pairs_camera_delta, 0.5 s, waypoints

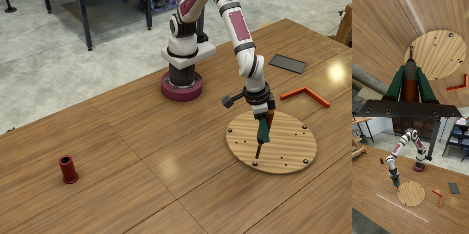R 261 48 1019, 30 72 63, 4 -67 74, 32. Camera 867, 1 -75 -67

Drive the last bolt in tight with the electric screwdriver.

position x=+0 y=+5 z=+5 grip=-32
